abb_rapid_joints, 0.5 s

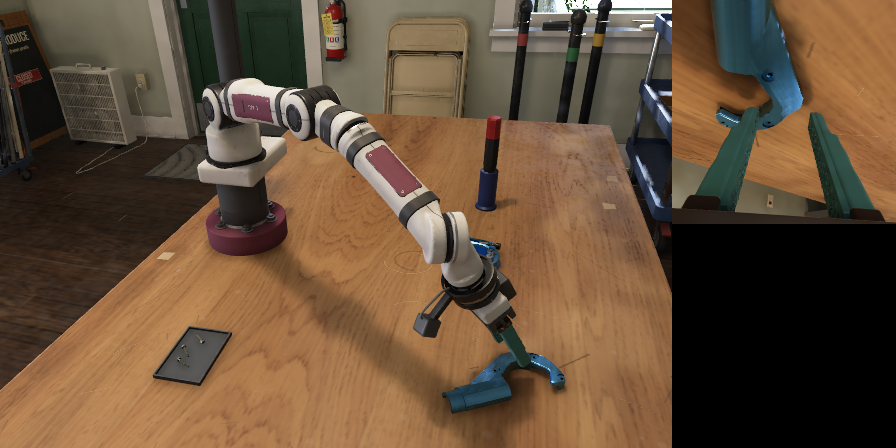R joints 36 75 41 14 71 -110, 547 -260 38, 39 30 -87, -62 79 -1, 44. Camera 508 -885 581, -29 82 -49, 95 30 -5
MoveAbsJ [36.4,74.6,40.6,13.9,71.4,-109.9], vmax, fine, tool0;
g_MoveTo 43.7;

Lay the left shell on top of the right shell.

MoveAbsJ [36.5,77.1,39.2,14.9,70.6,-110.5], vmax, fine, tool0;
